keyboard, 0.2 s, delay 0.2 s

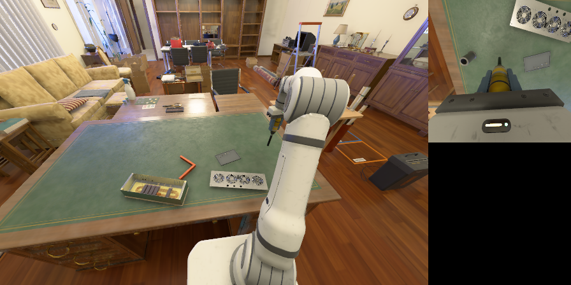R 321 446 624, -2 100 0, -97 -2 -25, 33. Base. Camera 709, 0 66 75, 100 0 0

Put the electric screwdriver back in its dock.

> d40 r2 w13 e10 x33
